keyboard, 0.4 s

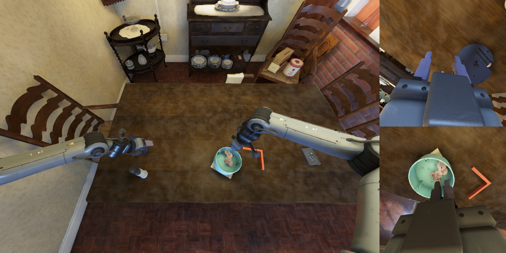R 254 686 233, 0 100 1, 79 0 62, 10. L -247 693 246, 31 89 35, -87 41 -27, 50. Base. Head 0 62. Camera 865, 0 88 47, 100 0 0

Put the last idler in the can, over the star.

L> a75 f41 s5 i4 e15 j18
